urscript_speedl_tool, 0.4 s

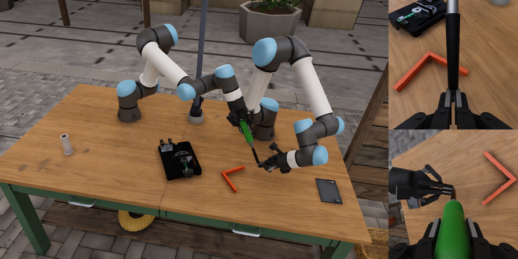R 260 771 1061, 41 87 -29, -81 49 32, 33. L 356 931 993, -63 63 45, 58 0 82, 4. Camera 1048, 2 60 80, 100 -3 0

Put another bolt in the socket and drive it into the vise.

speedl(in_tool([0.001, 0.000, 0.000, 0.01, 0.01, 0.29]), a=5) # right
rq_move(185) # right
speedl(in_tool([-0.029, -0.001, 0.003, 0.00, 0.00, 0.00]), a=5) # left
rq_move(255) # left
